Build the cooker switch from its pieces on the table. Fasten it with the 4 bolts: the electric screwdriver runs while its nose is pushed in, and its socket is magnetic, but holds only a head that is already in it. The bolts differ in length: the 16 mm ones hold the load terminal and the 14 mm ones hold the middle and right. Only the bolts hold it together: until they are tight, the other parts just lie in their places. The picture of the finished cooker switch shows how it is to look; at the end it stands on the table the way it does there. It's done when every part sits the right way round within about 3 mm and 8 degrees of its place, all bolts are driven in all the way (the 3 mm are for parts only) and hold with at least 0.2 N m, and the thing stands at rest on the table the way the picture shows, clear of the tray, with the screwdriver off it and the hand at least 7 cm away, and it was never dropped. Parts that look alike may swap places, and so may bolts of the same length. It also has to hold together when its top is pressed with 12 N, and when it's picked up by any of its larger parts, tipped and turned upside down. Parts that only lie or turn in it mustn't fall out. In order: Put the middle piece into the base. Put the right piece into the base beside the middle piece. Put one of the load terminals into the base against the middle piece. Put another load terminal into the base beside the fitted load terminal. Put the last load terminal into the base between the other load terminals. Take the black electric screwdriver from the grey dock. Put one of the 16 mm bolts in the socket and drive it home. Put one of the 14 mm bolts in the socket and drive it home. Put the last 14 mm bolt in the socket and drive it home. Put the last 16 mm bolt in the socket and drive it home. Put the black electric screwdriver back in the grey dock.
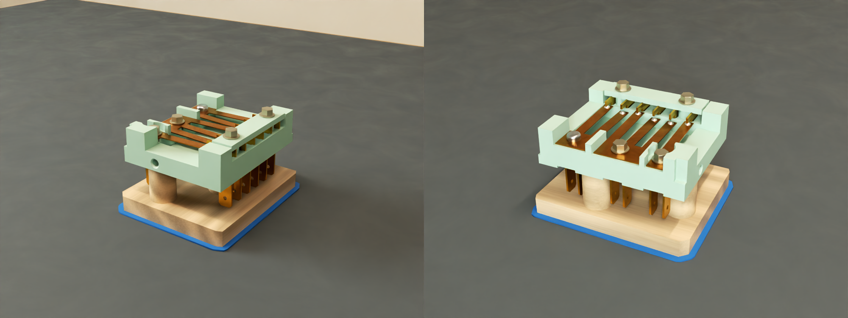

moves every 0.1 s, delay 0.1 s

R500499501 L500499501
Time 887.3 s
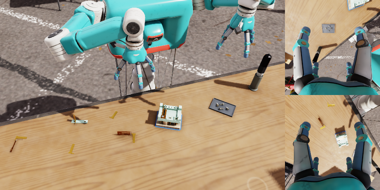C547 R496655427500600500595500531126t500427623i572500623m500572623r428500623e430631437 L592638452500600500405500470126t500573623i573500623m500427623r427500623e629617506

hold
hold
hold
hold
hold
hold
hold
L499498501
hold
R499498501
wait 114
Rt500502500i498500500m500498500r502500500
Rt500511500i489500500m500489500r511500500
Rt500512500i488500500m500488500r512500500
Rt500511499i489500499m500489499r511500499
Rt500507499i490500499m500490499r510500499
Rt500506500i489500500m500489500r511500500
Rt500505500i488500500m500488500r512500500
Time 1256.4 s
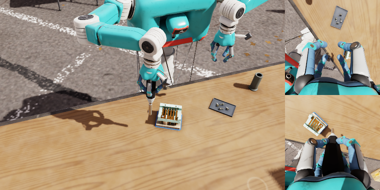C547 R511665416501600500402501519027t500480623i521500623m500520622r481500623e452626456 L585663464502600499560498420041t500527623i527500623m500473623r472500623e639603512

Ri466497477m502470480r532497478
Ri466497477m502470480r532497478
Ri466497477m502470480r532497478
Ri466497477m502470480r532497478
Ri466497477m502470480r532497478
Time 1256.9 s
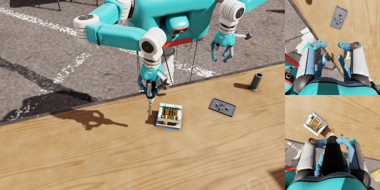C547 R511665416501600500402501519027t500480623i521500623m500520622r481500623e452626456 L585663464502600499560498420041t500527623i527500623m500473623r472500623e639603512

Ri466497477m502470480r532497478
Ri466497477m502470480r532497478
Ri466497477m502470480r532497478
Ri466497477m502470480r532497478
Ri466497477m502470480r532496478
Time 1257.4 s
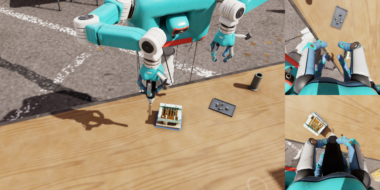C547 R511665416501600500402501519027t500480623i521500623m500520622r481500623e452626456 L585663464502600499560498420041t500527623i527500623m500473623r472500623e639603512

Ri466497477m502470480r532496478
Ri466496477m502470480r532496478
Ri466496477m502470480r532496478
Ri466496477m502470480r532496478
Ri466496477m502470480r532496478
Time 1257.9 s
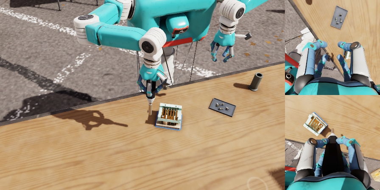C547 R511665416501600500402501519027t500480623i521500623m500520622r481500623e452626456 L585663464502600499560498420041t500527623i527500623m500473623r472500623e639603512

Ri466496477m502470480r532496478
Ri466496477m502470480r532496478
Ri466496477m502470480r532496478 Lt500497500i497500500m500502500r502500500
Ri466496477m502470480r532496478 L501502501500503500500t500489500i489500500m500511500r511500500
Ri466496477m502470480r532496478 L503506499500508500500t500495498i493500498m500507498r507500498
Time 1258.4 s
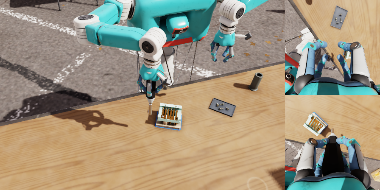C547 R511665416501600500402501519027t500480623i521500623m500520622r481500623e452626456 L585663464502600499560498420040t500527623i527500623m500473623r473500623e639603512

Ri466496477m502470480r532496478 L506512497500516500500t500487494i481500491m500519492r519500492
Ri466496477m502470480r531496478 L508519495500523501500t500480489i471500482m500529483r529500483
Ri466496477m502470480r531496478 L510526494500530501500t500478488i470500480m500530480r530500481
Ri466496477m502470480r531496478 L511531493500535500500t500486492i481500488m500519487r519500488
Ri466496477m502470480r531496478 L512533492500537500500t500491495i485500491m500516490r514500491
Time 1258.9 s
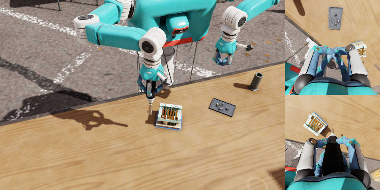C547 R511665416501600500402501519027t500480623i521500623m500520622r481500623e452626456 L589672462501600499528499404001t500507616i505500615m500494616r494500615e642610510

Ri466496477m503470480r531496478 L513532492501537500500t500493496i487500493m500514492r512500493
Ri466496477m503470480r531496478 L513532493501538500500t500494497i489500494m500512493r510500494
Ri466496477m503470480r531496478 L512532493500538501500t500495498i491500495m500511495r509500496
Ri466496477m503470481r531496479 L512532493500537501500t500496499i493500497m500509496r507500497
Ri466496477m503470481r531496479 L512532493500535500500t500497499i494500498m500507497r505500498
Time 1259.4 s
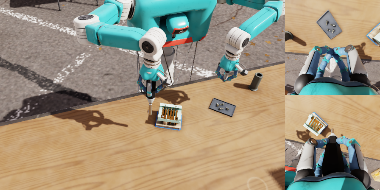C547 R511665416501600500402501519027t500480623i521500623m500520622r481500623e452626456 L596691457500600500459500409002t500508618i505500617m500493617r494500617e646624508

Ri466496477m503470481r531496479 L511528494499529500500t500508505i511500506m500491505r490500506
Ri466496477m503470481r531496479 L508524496499522500500
Ri466496477m503470481r531496479 L505517498500514500500
Ri466496477m503470481r531496479 L502510500500507500500t500503501
Ri466496477m503470481r531496479 L500504501
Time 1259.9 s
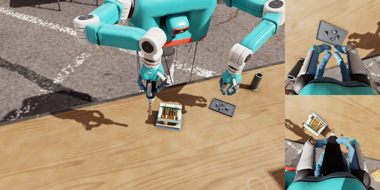C547 R511665416501600500402501519027t500480623i521500623m500520622r481500623e452626456 L601706454500600500421500439016t500515623i514500622m500486623r486500623e648635507

Ri466496477m503470481r531496479
Ri466496477m503470481r531496479
Ri466496477m503470481r531496479
Ri466496477m503470481r531496479
Ri466496477m503470481r531496479
Ri466496477m503470481r531496479
Ri466496477m503470481r531496479
Ri466496477m503470481r531496479
Ri465496477m503470481r531496479
Ri465496477m503470481r531496479
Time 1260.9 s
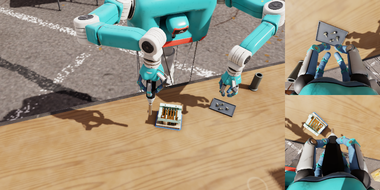C547 R511665416501600500402501519027t500480623i521500623m500520622r481500623e452626456 L601707454500600500420500440019t500516623i516500623m500484623r484500623e648635507

Ri465496477m503470481r531496479
Ri466496477m503470481r531496479
Ri466496477m503470481r531496479
Ri466496477m503470481r531496479
Ri465496477m503470481r531496479
Ri465496477m503470481r531496479
Ri465496477m503470481r531496479
Ri465496477m503470481r531496479
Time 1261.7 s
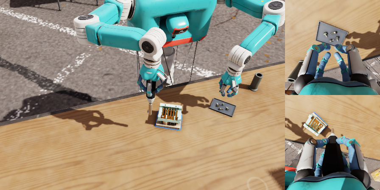C547 R511665416501600500402501519027t500480623i521500623m500520622r481500623e452626456 L601707454500600500420500440019t500516623i516500623m500484623r484500623e648635507

Ri465496477m503470481r531496479
Ri465496477m503470481r531496479
Ri465496477m503470481r531496479
Ri465496477m503470481r531496479
Ri465496477m503470481r531496479
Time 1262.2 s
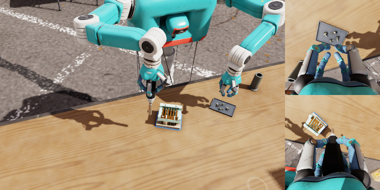C547 R511665416501600500402501519027t500480623i521500623m500520622r481500623e452626456 L601707454500600500420500440019t500516623i516500623m500484623r484500623e648635507

Ri465496477m503470481r531496479
Ri465496477m503470481r531496479
Ri465496477m503470481r531496479
Ri465496477m503470481r531496479
Ri465496477m503470481r531496479
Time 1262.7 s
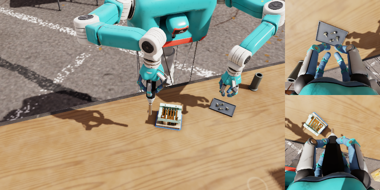C547 R511665416501600500402501519027t500480623i521500623m500520622r481500623e452626456 L601707454500600500420500440019t500516623i516500623m500484623r484500623e648635507

Ri465496477m503470481r531496479
Ri465496477m503470481r531496479
Ri465496477m503470481r531496479
Ri465496477m503470481r531496479
Ri465496477m503470481r531496479
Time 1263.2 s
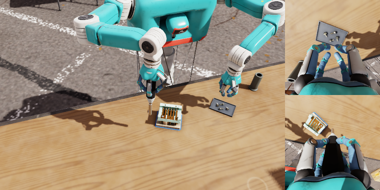C547 R511665416501600500402501519027t500480623i521500623m500520622r481500623e452626456 L601707454500600500420500440019t500516623i516500623m500484623r484500623e648635507

Ri465496477m503470481r531496479
Ri465496477m503470481r531496479
Ri465496477m503470481r531496479
Ri465496477m503470481r531496479
Ri465496477m503470481r531496479
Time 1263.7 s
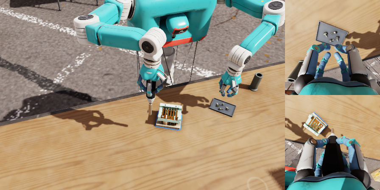C547 R511665416501600500402501519027t500480623i521500623m500520622r481500623e452626456 L601707454500600500420500440019t500516623i516500623m500484623r484500623e648635507

Ri465496477m503470481r531496479
Ri465496477m503470481r531496479
Ri465496477m503470481r531496479
Ri465496477m503470481r531496479
Ri465496477m503470481r531496479
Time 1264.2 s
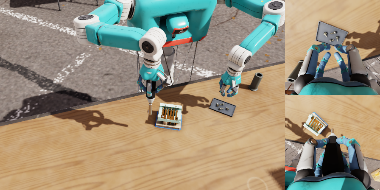C547 R511665416501600500402501519027t500480623i521500623m500520622r481500623e452626456 L601707454500600500420500440019t500516623i516500623m500484623r484500623e648635507

Ri465496477m503470481r531496479
Ri465496477m503470481r531496479
Ri465496477m503470481r531496479
Ri465496477m503470481r531496479 L500499500500503499500
Ri465496477m503470481r531496479 L499499499501507498500
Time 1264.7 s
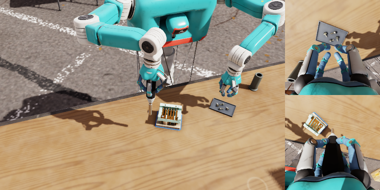C547 R511665416501600500402501519027t500480623i521500623m500520622r481500623e452626456 L601707454500600500420500440019t500516623i516500623m500484623r484500623e648635507

Ri465496477m503470481r531496479 L497500498501514495500
Ri465496477m503470481r531496479 L495501497502522493500e483497491
Ri465496477m503470481r531496479 L494502495504528491500
Ri465496477m503470481r531496479 L493503494506532490500
Ri465496477m503470481r531496479 L493504494508535489500
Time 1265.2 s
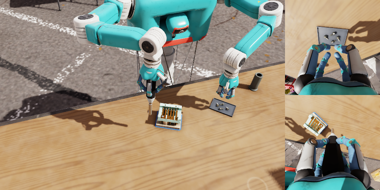C547 R511665416501600500402501519027t500480623i521500623m500520622r481500623e452625456 L600708452510599503406511469019t500516623i516500623m500484623r484500623e640635503

Ri465496477m503470481r531496479 L494503493510535489500
Ri465496477m503470481r531496479 L494504493511533490500
Ri465496477m503470481r531496479 L494505495511531491500
Ri465496477m503470481r531496479 L496506496510527493500
Ri465496477m503470481r531496479 L499507497509520495500
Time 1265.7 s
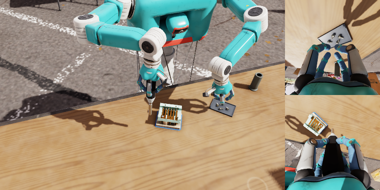C547 R511665416501600500402501519027t500480623i521500623m500520622r481500623e452625456 L597712448533594508410528534019t500516623i516500623m500484623r484500623e624638497

Ri465496477m503470481r531496479 L501507499506513497500
Ri465496476m503470481r531496479 L501505501503507498500
Ri465496476m503470481r531496479 L501502501
Ri466496477m503470481r531496479
Ri466496477m503471481r531496479
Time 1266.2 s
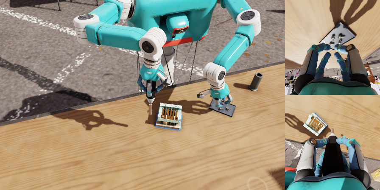C547 R511665416501600500402501519027t500480623i521500623m500520622r481500623e452625456 L597715447540591509422529555019t500516623i516500623m500484623r484500623e618641496

Ri465496476m503471481r531496479
Ri465496476m503471481r531496479
Ri465496476m503470481r531496479
Ri466496477m503471481r531496479
Ri466496477m503471481r531496479
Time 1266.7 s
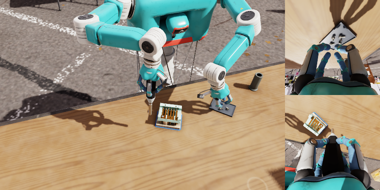C547 R511665416501600500402501519027t500480623i521500623m500520622r481500623e452625456 L597715447540591509422529555019t500516623i516500623m500484623r484500623e618641496

Ri465496476m503471481r531496479
Ri465496476m503471481r531496479
Ri465496476m503471481r531496479
Ri466496477m503471481r531496479
Ri466496477m503471481r531496479
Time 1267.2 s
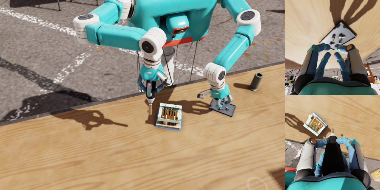C547 R511665416501600500402501519027t500480623i521500623m500520622r481500623e452625456 L597715447540591509422529555019t500516623i516500623m500484623r484500623e618641496

Ri465496476m503471481r531496479
Ri465496476m503471481r531496479
Ri465496476m503471481r531496479
Ri466496477m503471481r531496479
Ri466496477m503471481r531496479
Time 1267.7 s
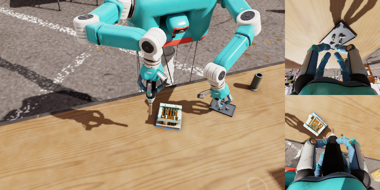C547 R511665416501600500402501519027t500480623i521500623m500520622r481500623e452625456 L597715447540591509422529555019t500516623i516500623m500484623r484500623e618641496

Ri465496476m503471481r530496479
Ri465496476m503471481r530496479
Ri465496476m503471481r530496479
Ri466496477m503471481r530496480
Ri466496477m504471481r530495480
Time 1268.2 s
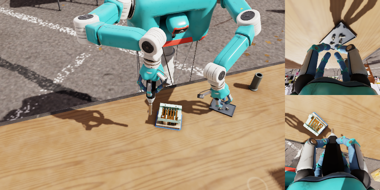C547 R511665416501600500402501519027t500480623i521500623m500520622r481500623e452625456 L597715447540591509422529555019t500516623i516500623m500484623r484500623e618641496

Ri465496476m504471481r530495479
Ri465496476m504471481r530495479
Ri465496476m504471481r530495479
Ri466496477m504471481r530495480
Ri466496477m504471481r530495480
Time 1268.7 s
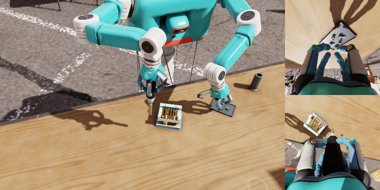C547 R511665416501600500402501519027t500480623i521500623m500520622r481500623e452625456 L597715447540591509422529555019t500516623i516500623m500484623r484500623e618641496

Ri465496477m504471482r530495480
Ri465496476m504471481r530495479
Ri465496476m504471481r530495479
Ri465496477m504471482r530495480
Ri466496477m504471482r530495480
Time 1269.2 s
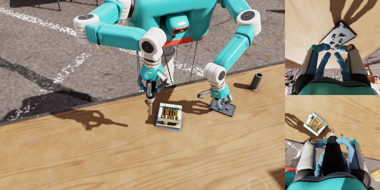C547 R511665416501600500402501519027t500480623i521500623m500520622r481500623e452625456 L597715447540591509422529555019t500516623i516500623m500484623r484500623e618641496

Ri465496477m504471482r530495480
Ri465496476m504471481r530495479
Ri465496476m504471481r530495479
Ri465496477m504471482r530495480
Rt501524486i466496477m504471482r530495480
Ri466496477m504471482r530495480
Rt501525485i465496476m504471481r530495479
Rt501525485i465496476m504471481r530495480
Rt501525485i465496476m504471481r530495479
Rt501524486i466496477m504471482r530495480
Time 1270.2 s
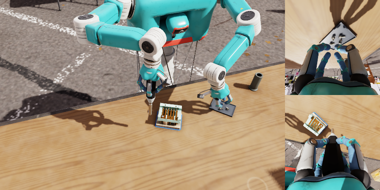C547 R511665416501600500402501519027t500480623i521500623m500520622r481500623e452625456 L597715447540591509422529555019t500516623i516500623m500484623r484500623e618641496

Rt501524486i466496477m504471482r530495480
Rt501525485i465496477m504471481r530495480 L500500501
Rt501525485i465496476m504471481r530495480 L502504502500500498500
Rt501525485i465496476m504471481r530495480 L503509503501499496500
Rt501524486i465495477m504471482r530495480 L505515503501499495500
Rt501524486i466495477m504471482r530495480 L506519503501499495500
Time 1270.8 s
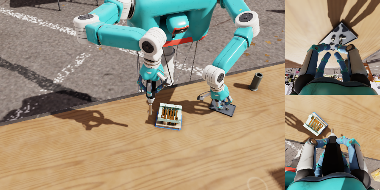C547 R511665416501600500402501519027t500480623i521500623m500520622r481500623e452625456 L598718447543590510422531555019t500516623i516500623m500484623r484500623e617643495

Rt501525485i465495477m504471481r530495480 L506516503
Rt501525485i465495476m504471481r530495480 L505511503500500498500
Rt501525485i465495476m504471481r530495480 L504507502
Rt501524486i465495477m504471482r530495480 L502504502
Rt501524486i466495477m504471482r530495480
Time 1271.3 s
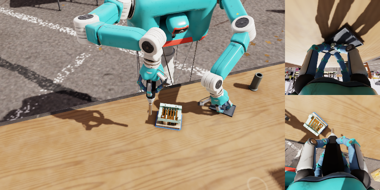C547 R511665416501600500402501519027t500480623i521500623m500520622r481500623e452625456 L601726448547588511423534555019t500516623i516500623m500484623r484500623e615649496

Rt501525485i465495477m504471481r530495480 L500500501
Rt501525485i465495476m504471481r530495480 L500500501
Rt501525485i465495476m504471481r530495480 Lt500496500i495500500m500505500r505500500
Rt501524486i465495477m504471482r530495480 L500500501
Rt501524486i466495477m504471482r530495480 L499501501t500496501i495500500m500505500r505500500
Rt501525485i465495477m504471481r530495480 L498501501t500496501i495500500m500505500r506500500
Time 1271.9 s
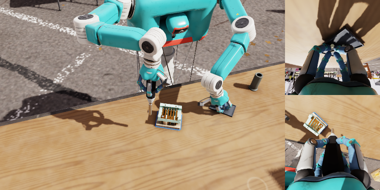C547 R511665416501600500402501519027t500480623i521500623m500520622r481500623e452625456 L601727448547588511423534555011t500512623i512500623m500488623r488500623e615649496

Rt501525485i465495476m504471481r530495480 L498502501t500496501i495500500m500505500r506500500
Rt501525485i465495476m504471481r530495480 L498502501t500496500i495500500m500505500r506500500
R500498501t501524486i465495477m504471482r530495480 Lt500495500i495500500m500506500r506500499
Rt501524486i466495477m504471482r530495480 Lt500495500i494500500
Rt501525485i465495477m504471481r530495480 L499503502t500493496i489500494m500511494r512500493
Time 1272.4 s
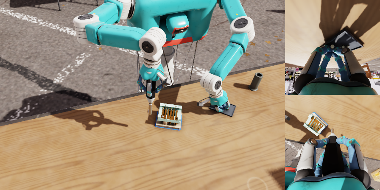C547 R511665416501600500402501519027t500480623i521500623m500520622r481500623e452625456 L601727448547588511423534554002t500507624i508500624m500492625r492500625e614650496

Rt501525485i465495476m504471481r530495480 Lt500483489i476500483m500525482r526500482
Rt501525485i465495476m504471481r530495480 L500502502t500475481i466500471m500535470r536500470
Rt501524486i466495477m504471482r530495480 L499500502i466500470m500535469r537500469
Rt501524486i466495477m504471482r530495480 L500497501t500476482m500534470
Rt501525485i465495476m504471481r530495480 L500492501
